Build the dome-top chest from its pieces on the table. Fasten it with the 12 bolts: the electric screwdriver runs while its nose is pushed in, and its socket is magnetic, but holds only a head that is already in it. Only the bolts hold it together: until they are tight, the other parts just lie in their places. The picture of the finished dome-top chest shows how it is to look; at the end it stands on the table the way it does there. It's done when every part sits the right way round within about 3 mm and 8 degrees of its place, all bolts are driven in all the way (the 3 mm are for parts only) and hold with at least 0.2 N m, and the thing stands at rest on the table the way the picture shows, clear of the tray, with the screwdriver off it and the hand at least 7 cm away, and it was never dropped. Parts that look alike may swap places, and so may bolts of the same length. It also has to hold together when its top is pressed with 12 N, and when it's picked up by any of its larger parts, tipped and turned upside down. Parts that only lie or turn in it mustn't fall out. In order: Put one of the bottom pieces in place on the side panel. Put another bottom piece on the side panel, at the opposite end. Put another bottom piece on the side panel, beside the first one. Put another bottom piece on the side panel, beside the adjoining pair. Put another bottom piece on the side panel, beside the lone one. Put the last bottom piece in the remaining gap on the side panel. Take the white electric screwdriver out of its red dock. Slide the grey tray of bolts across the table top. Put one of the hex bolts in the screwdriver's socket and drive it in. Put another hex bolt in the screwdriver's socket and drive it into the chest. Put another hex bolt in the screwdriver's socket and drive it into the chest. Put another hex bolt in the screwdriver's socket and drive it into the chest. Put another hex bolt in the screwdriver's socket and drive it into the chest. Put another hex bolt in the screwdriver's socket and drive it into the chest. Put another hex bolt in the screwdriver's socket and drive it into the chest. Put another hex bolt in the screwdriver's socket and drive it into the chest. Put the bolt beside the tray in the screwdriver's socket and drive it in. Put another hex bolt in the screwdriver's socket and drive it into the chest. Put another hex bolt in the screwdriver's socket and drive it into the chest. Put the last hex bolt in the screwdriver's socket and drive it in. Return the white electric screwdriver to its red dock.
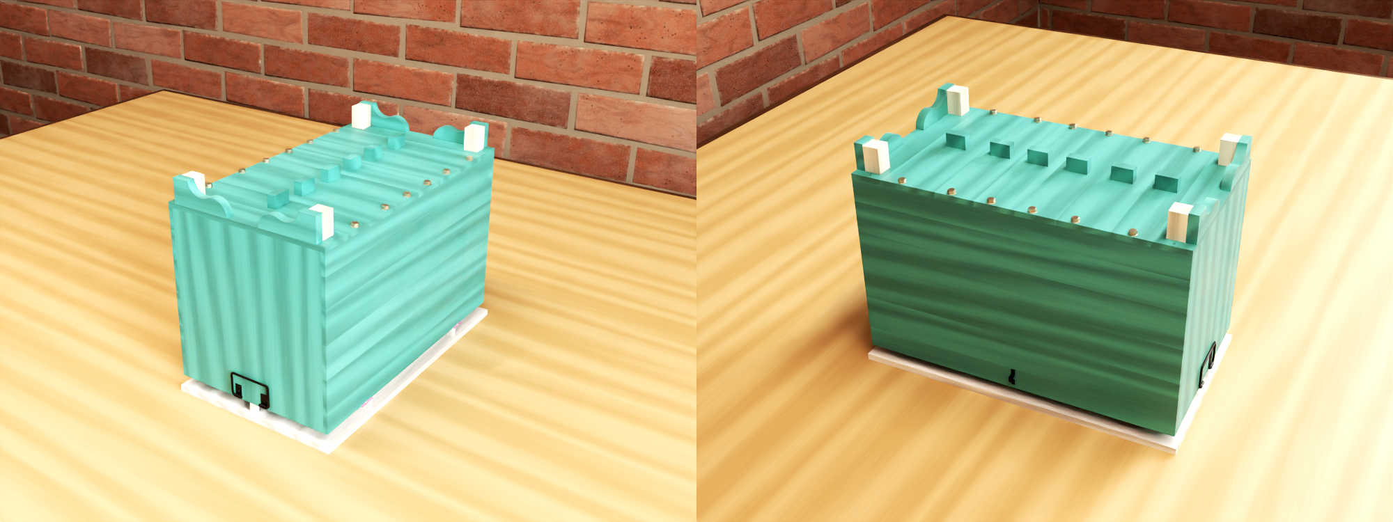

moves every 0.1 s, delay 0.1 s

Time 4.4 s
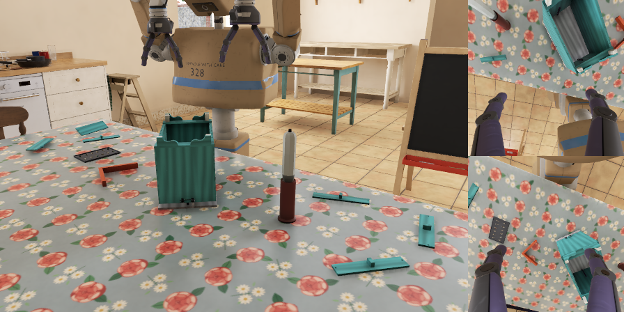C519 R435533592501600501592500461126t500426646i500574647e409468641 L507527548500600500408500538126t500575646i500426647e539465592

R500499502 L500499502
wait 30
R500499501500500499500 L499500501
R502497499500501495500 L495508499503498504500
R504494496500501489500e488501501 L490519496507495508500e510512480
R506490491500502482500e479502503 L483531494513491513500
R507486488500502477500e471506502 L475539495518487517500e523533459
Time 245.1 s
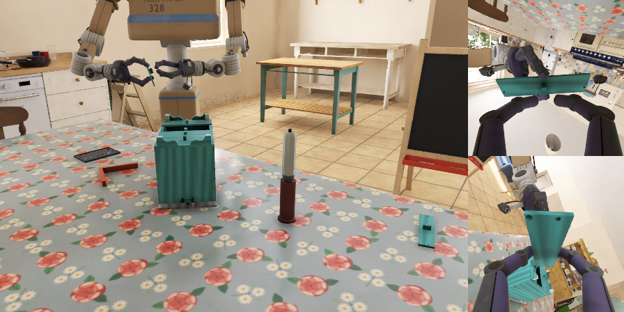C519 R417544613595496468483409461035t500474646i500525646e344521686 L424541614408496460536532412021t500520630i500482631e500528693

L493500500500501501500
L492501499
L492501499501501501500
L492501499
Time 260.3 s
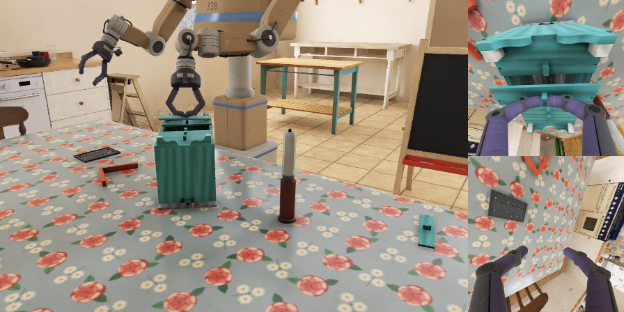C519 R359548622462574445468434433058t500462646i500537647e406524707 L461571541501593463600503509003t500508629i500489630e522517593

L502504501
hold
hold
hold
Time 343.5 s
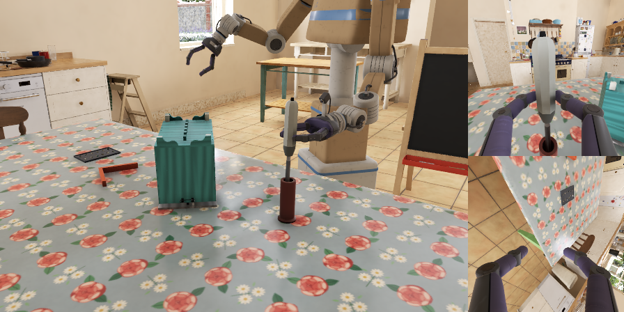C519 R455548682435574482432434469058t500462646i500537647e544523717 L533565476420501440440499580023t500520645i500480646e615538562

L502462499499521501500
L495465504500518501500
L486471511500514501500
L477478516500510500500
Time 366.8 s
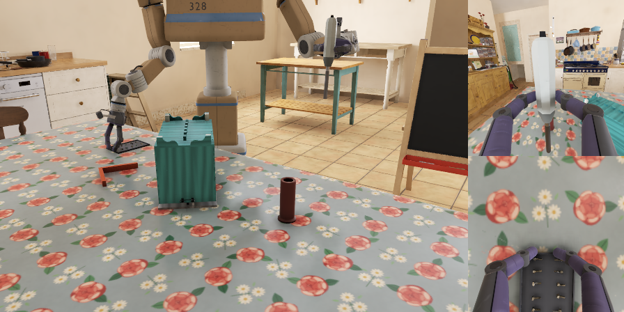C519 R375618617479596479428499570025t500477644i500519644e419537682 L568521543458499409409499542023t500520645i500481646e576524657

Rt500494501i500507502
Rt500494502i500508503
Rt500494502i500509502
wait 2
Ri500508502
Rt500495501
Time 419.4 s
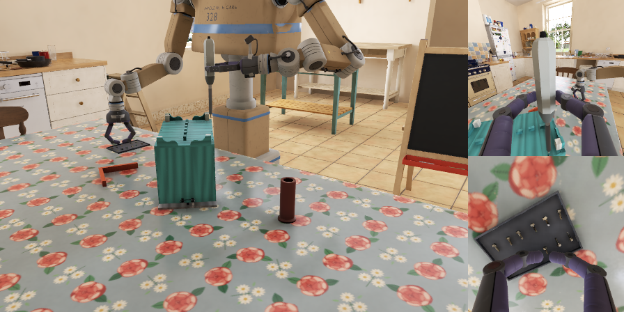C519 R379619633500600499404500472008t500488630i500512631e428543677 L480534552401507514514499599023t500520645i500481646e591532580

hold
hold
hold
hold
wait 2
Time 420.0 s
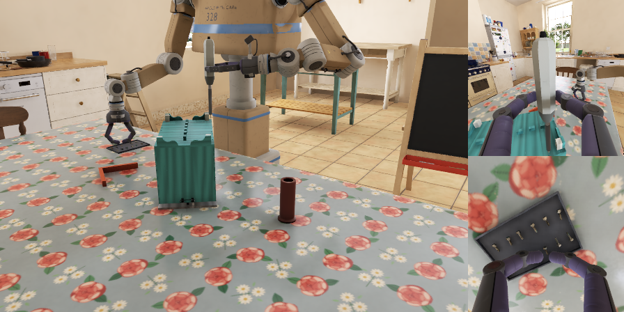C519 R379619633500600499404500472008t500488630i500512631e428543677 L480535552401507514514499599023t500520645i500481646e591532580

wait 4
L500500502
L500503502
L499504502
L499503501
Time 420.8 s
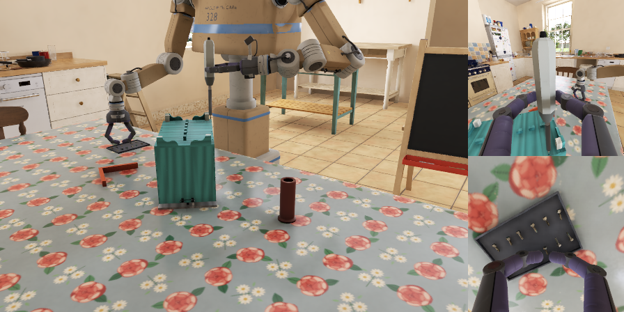C519 R379619633500600499404500472008t500488630i500512631e428543677 L480536552401507514514499599023t500520645i500481646e591533580

L500502501
hold
hold
L500498502
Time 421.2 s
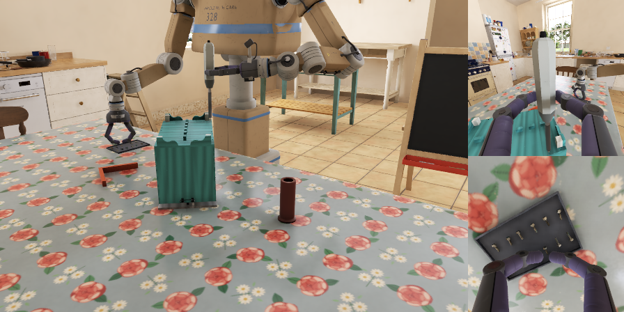C519 R379619633500600499404500472008t500488630i500512631e428543677 L480537552401507514514499599023t500520645i500481646e591533580

hold
hold
hold
hold
hold
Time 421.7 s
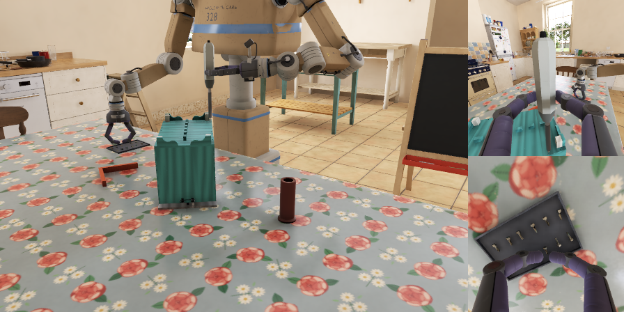C519 R379619633500600499404500472008t500488630i500512631e428543677 L480537552401507514514499599023t500520645i500481646e591533580

hold
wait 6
Li500538479
L500500501
hold
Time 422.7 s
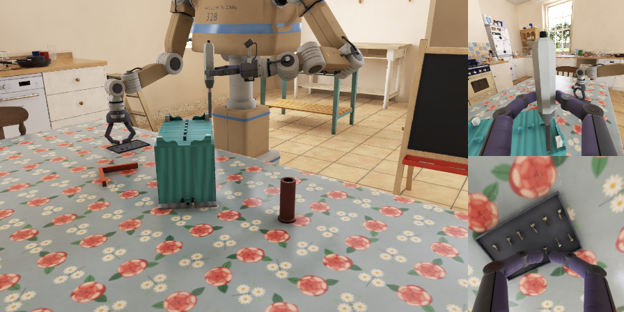C519 R379619633500600499404500472008t500488630i500512631e428543677 L480538552401507514514499599023t500520645i500481646e591533580

L501500501
L501499502
L501499502
L500499502
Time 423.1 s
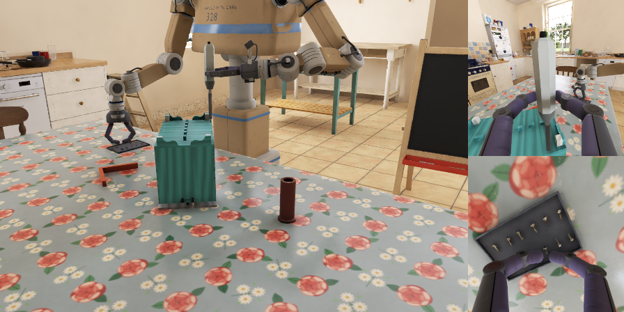C519 R379619633500600499404500472008t500488630i500512631e428543677 L480538552401507514514499599023t500520645i500481646e591533580

hold
L500499502
L500499502
hold
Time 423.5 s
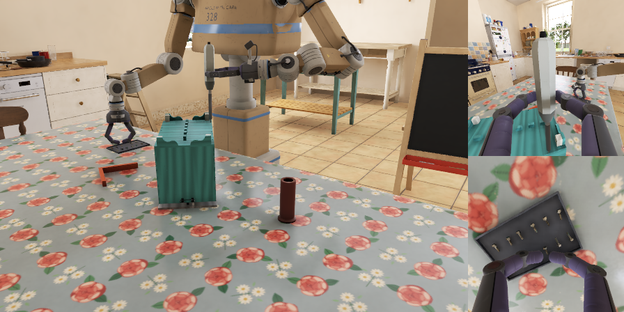C519 R379619633500600499404500472008t500488630i500512631e428543677 L480539552401507514514499599023t500520645i500481646e591533581

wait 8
Lt500474487
hold
hold
hold
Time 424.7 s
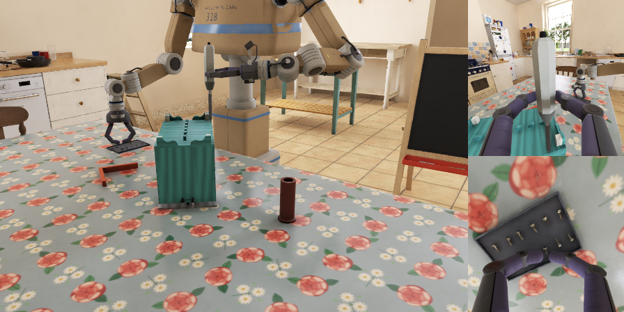C519 R379619633500600499404500472008t500488630i500512631e428543677 L480539552401507514514499599023t500520645i500481646e591533581

Lt500474488
hold
L500500501
L500502501
L500503502
L500504502
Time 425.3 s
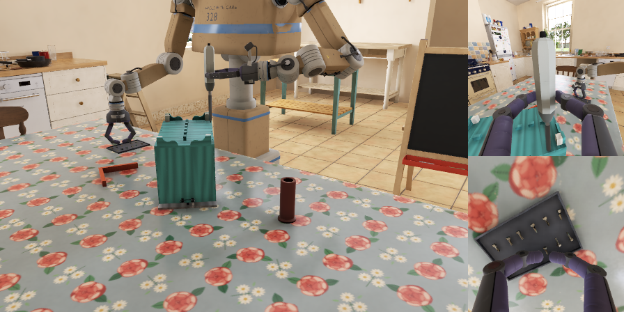C519 R379619633500600499404500472008t500488630i500512631e428543677 L480540552401507514514499599023t500520645i500481646e590533581

L500505502
L501505501
hold
hold
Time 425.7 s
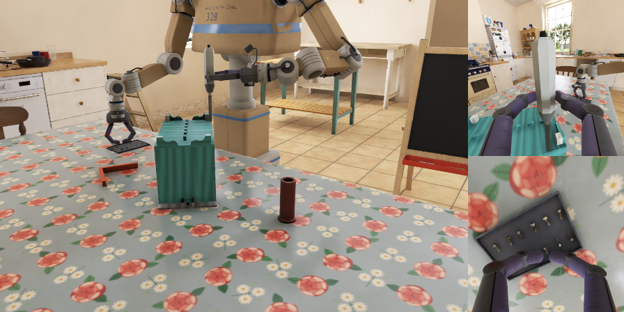C519 R379619633500600499404500472008t500488630i500512631e428543677 L480541552401506514514500599023t500520645i500481646e590533581

L500503501
hold
hold
hold
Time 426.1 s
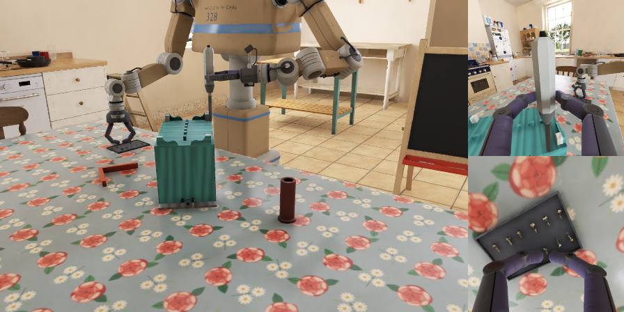C519 R379619633500600499404500472008t500488630i500512631e428543677 L480541552401506514514500599023t500520645i500481646e590533581

hold
hold
L501503502
L501504502
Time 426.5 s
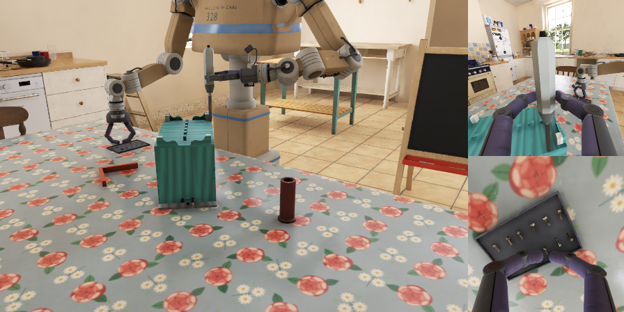C519 R379619633500600499404500472008t500488630i500512631e428543677 L480541552401506514514500599023t500520645i500481646e590533581

hold
hold
L501503501
hold
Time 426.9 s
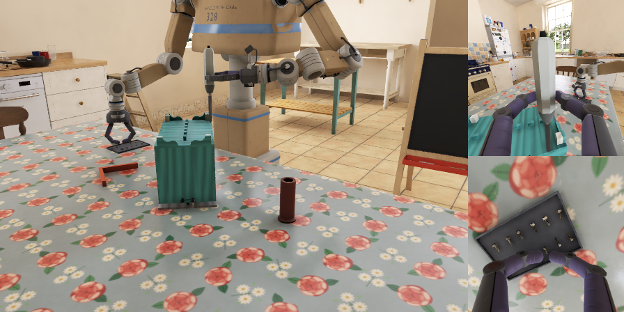C519 R379619633500600499404500472008t500488630i500512631e428543677 L480541552401506514514500599023t500520645i500481646e590534581

L501504501
hold
hold
hold
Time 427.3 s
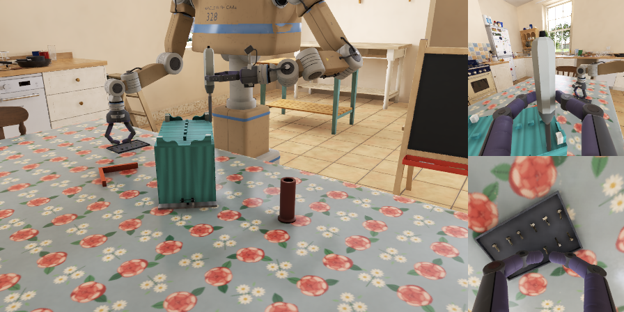C519 R379619633500600499404500472008t500488630i500512631e428543677 L480542552401506514514500599023t500520645i500481646e590534581

hold
L501504502
hold
hold
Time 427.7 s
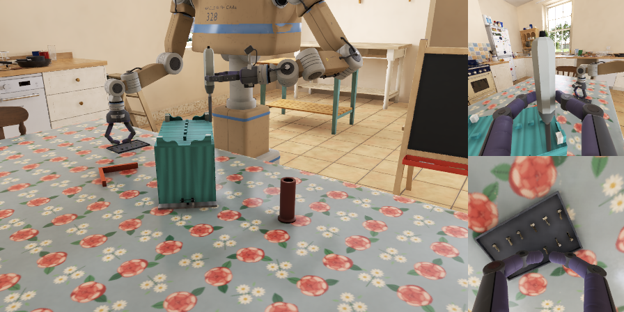C519 R379619633500600499404500472008t500488630i500512631e428543677 L480542552401506514514500599023t500520645i500481646e590534581

hold
hold
hold
hold
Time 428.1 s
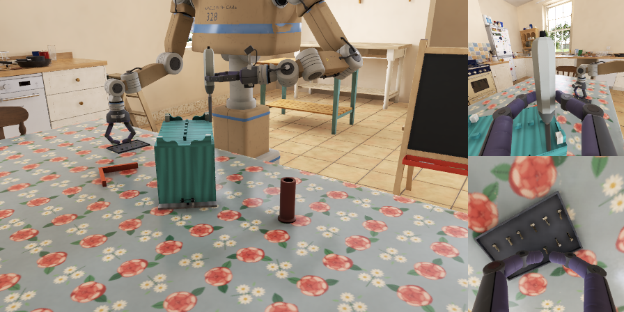C519 R379619633500600499404500472008t500488630i500512631e428543677 L480542552401506514514500599023t500520645i500481646e590534581

hold
hold
L501504501
Lt500474487
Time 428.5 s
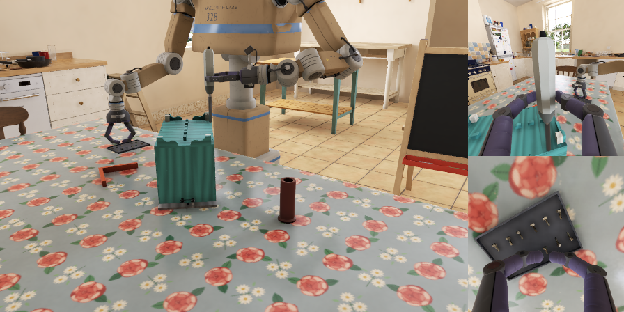C519 R379619633500600499404500472008t500488630i500512631e428543677 L480542552401506514514500599023t500520645i500481646e590534581

hold
hold
hold
L501503502
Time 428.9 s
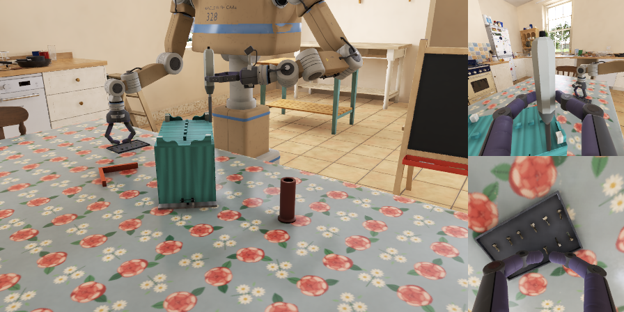C519 R379619633500600499404500472008t500488630i500512631e428543677 L480542552401506514514500599023t500520645i500481646e590534581

hold
L501504502
hold
hold
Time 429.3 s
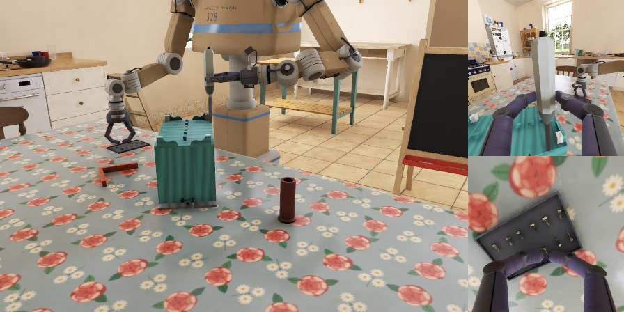C519 R379619633500600499404500472008t500488630i500512631e428543677 L480542552401506514514500599023t500520645i500481646e590534581

hold
R501501500
R501504500500499500500
R501505500 Lt500471486i500534484
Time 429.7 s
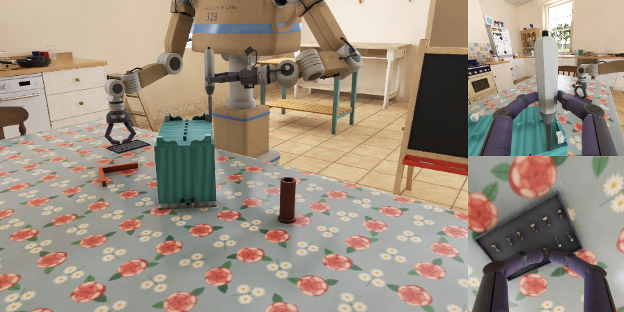C519 R379620633500600499404500472008t500488630i500512631e428543676 L480542552401506513513500599023t500523646i500484643e590534581

R500505501 Li500532485
R500504501 Li500536481
R500503501 Li500538479
R500502501
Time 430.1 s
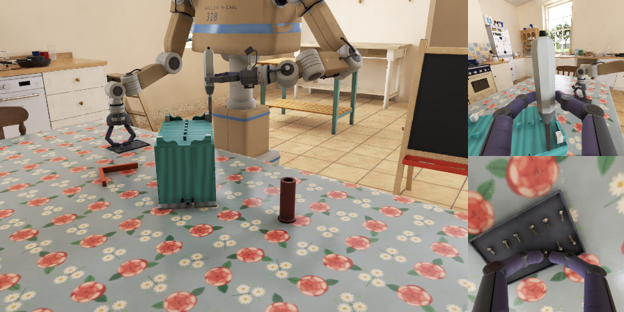C519 R379622633500600499404500471007t500488630i500512630e427542676 L480542552401506514514500599023t500520645i500481646e590534581

L501504502
R501500501t500499501
Rt500500501
Rt500505501i500496501
R501501501t500504501
Rt500504501 Lt500474488
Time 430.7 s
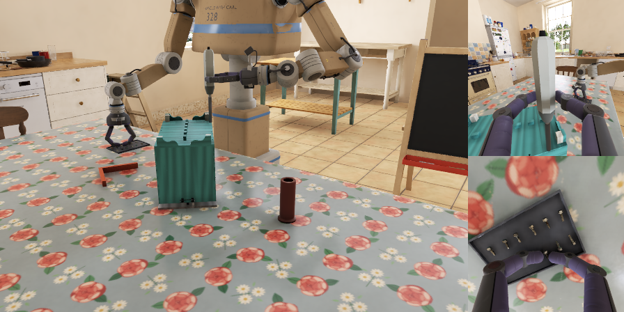C519 R379622633500600499404500471006t500489629i500511630e427542676 L480542552401506514514500599023t500520645i500481646e590534581

Rt500503501i500496501
Rt500501501i500498501
Rt500500499i500498499
Rt500501498i500496497
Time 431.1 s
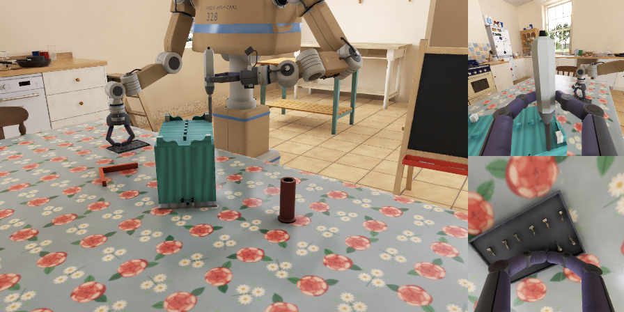C519 R379622633500600499404500471000t500493630i500507631e427542675 L480542552401506514514500599023t500520645i500481646e590534581

hold
Rt500502499i500496498
Rt500503499i500495498
R501498502i500494498
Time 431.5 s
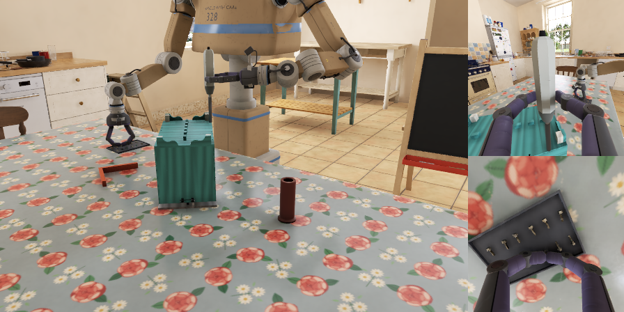C519 R379622633500600499404500471000t500493629i500507629e427542675 L480542552401506514514500599023t500520645i500481646e590534581

R501496502t500504498
R501492501i500493497
R501489500i500493496
R501490500
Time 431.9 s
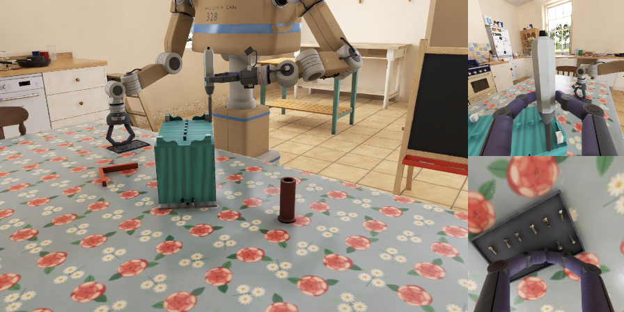C519 R379620633500600499404500471000t500493629i500506630e428543676 L480542552401506514514500599023t500520645i500481646e590534581

hold
hold
hold
hold
hold
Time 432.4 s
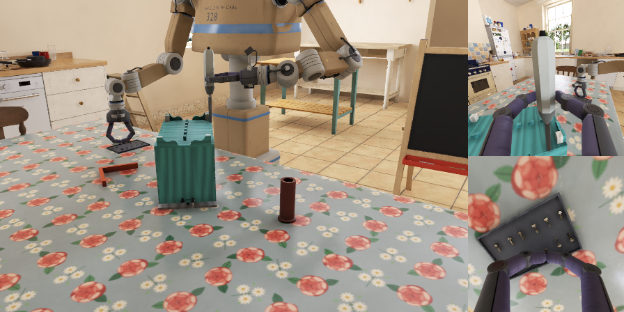C519 R379619633500600499404500471000t500493629i500506630e428543677 L480542552401506514514500599023t500520645i500481646e590534581

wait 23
Rt500504498
hold
hold
hold
hold
hold
Ri500493495
hold
hold
hold
hold
hold
hold
hold
hold
hold
hold
hold
hold
hold
hold
hold
hold
Li500539478
hold
hold
hold
hold
hold
hold
hold
hold
hold
hold
hold
hold
hold
hold
hold
hold
Ri500492495
hold
hold
hold
hold
hold
hold
hold
hold
hold
hold
hold
hold
hold
hold
hold
hold
hold
hold
hold
hold
hold
hold
R500494500 L501501502501498499500
R501484500 L501494503501493499500
R502472500499500501500 L501486504500490499500
R504460500497500501500 L501480504
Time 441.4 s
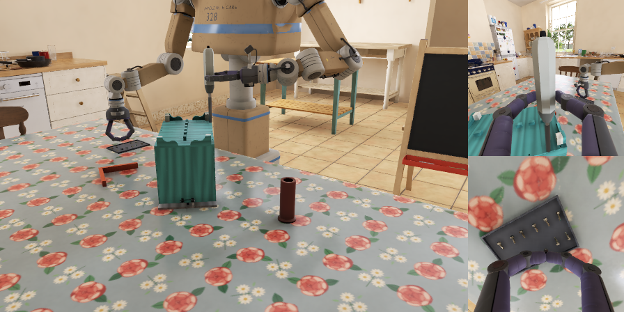C519 R379613632499600498404499471000t500493629i500506630e429544678 L480541552400507506506499600023t500520645i500481646e591535586

R506452498495501501500 L500474501500497501500
R508448495494501501500t500503499 L499473499503498501500
R511450491494501501500 L495474496505497502500
R515449486493501501500t500504498 L489476492508494503500
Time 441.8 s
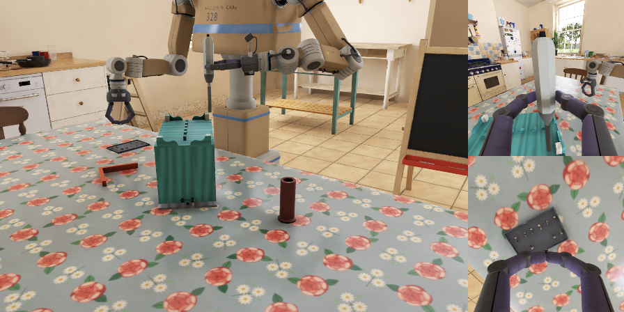C519 R382593630497599490404494472000t500493630i500506630e433545681 L479530552400505502502495600023t500520645i500481646e591535585

R520453481491501502500 L483480488511492503500
R524458476489501502500i500492494 L480484487513492503500
R528465473488501502500 L480487487513491503500
R532471470488501502500 L480490487513489502500
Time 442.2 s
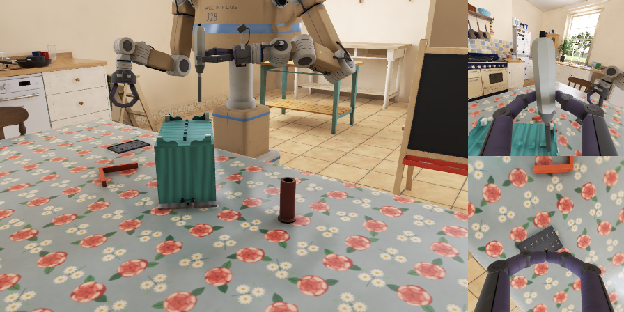C519 R391576621493597476404487475000t500493630i500506630e437546680 L472524546400502491491479597023t500520645i500481646e583539584

R535477467487501503500 L480492488514488501500
R535481465486502503500 L480493489515488500500
R535484463486502502500 L481495490515488499500
R536488462486501502500 L482496490515488499500
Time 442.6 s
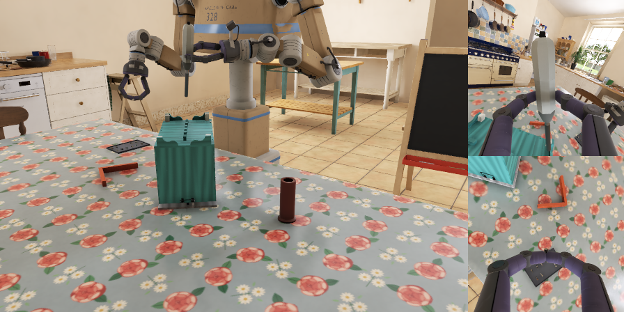C519 R406568606489591460404479481000t500493630i500506630e442546681 L464522540403505476476459588023t500520645i500481646e572543586

R536492462486501502500 L482497491515488498500
R535494462487501502500 L483497493514488497500
R535493459487501502500 L482498495515488497500
R534491458487500502500 L483500497515489497500
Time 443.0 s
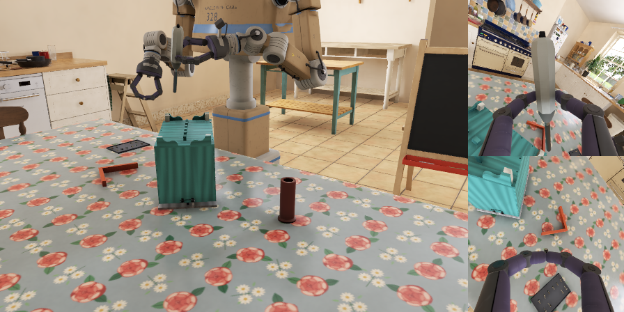C519 R419566591485583446405474486000t500493629i500506630e441546681 L458522536408513464463445575023t500520645i500480646e563544586

R531487459487500502500 L483501498514489496500
R528482460488500502500 L484502499514488496500
R523481466491501502500 L485503502513488496500
R516482474493500501500 L487506506513488496500e470500519
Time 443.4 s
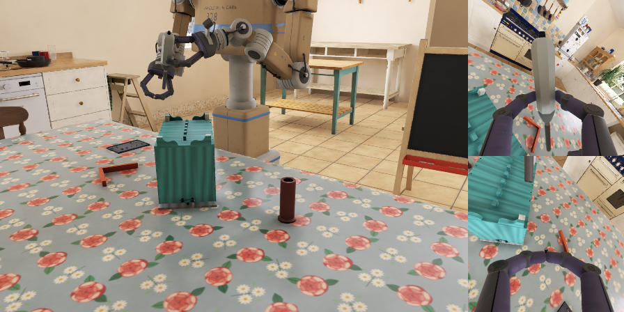C519 R431561574483573434405469491000t500493629i500506630e433544675 L451524534415525453450433555023t500520645i500480646e549545589

R508487484 L490507511510491496500t500475489
R504493494 L494508513506495498500
R502497500499500500500 L497506510502498499500
L499503505
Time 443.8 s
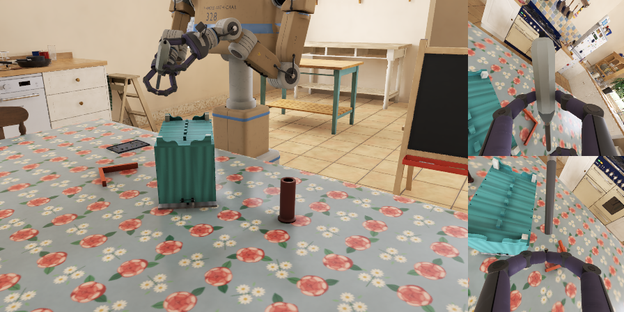C519 R434557568482570431405468492000t500493629i500506630e432541668 L447528538422535449442429540023t500520645i500481646e541546596

R500498501
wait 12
Rt500503499
hold
hold
Rt500501500i500495496
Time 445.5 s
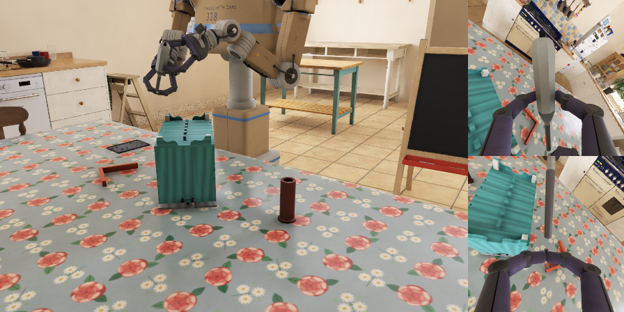C519 R434557568482570431405468492000t500493630i500506630e432541668 L447529538422535448442430540023t500520645i500481646e541546596

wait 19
Li500539477
hold
L501499504
L501500506
L501501508
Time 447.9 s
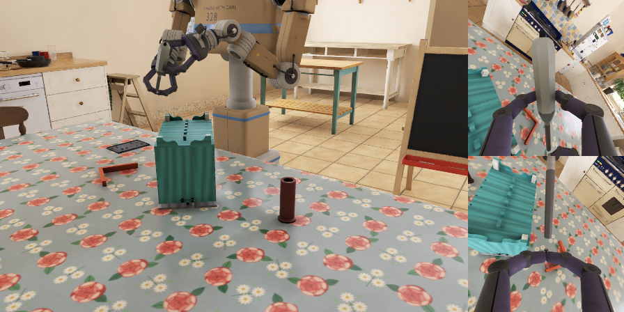C519 R434557568482570431405468492000t500493630i500506630e432541668 L447529538422535448442429540023t500520645i500481646e542546596

L500501507
L500500506
L500500504
L500499504
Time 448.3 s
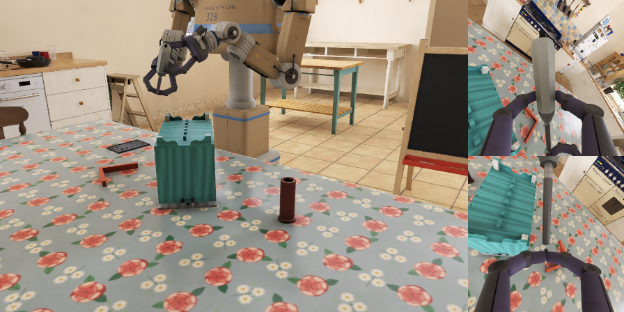C519 R434557568482570431405468492000t500493630i500506630e432541668 L447530540422535448442430540023t500520645i500481646e543546597

hold
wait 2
L500498501
hold
hold
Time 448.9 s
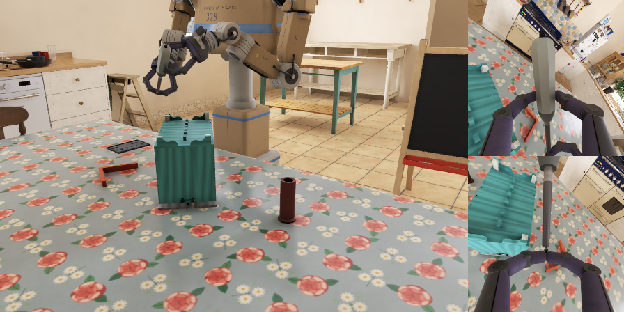C519 R434557568482570431405468492000t500493630i500506630e432541668 L447530541422535448442430540023t500520645i500481646e543546597

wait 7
L500499503
L500500504
L499500504
L499500504
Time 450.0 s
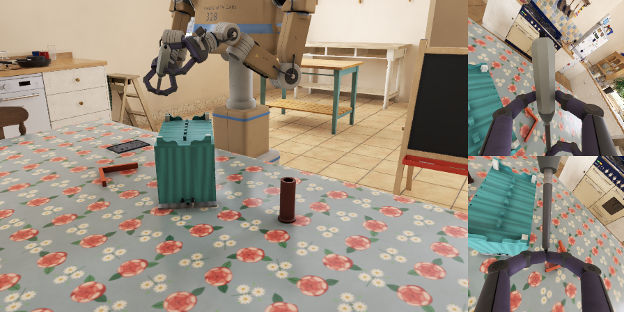C519 R434557568482570431405468492000t500493630i500506630e432541668 L446531541422535448442430540023t500520645i500481646e543546598

L499500504
L500501505
L500500504
Ri500494495 L500500504
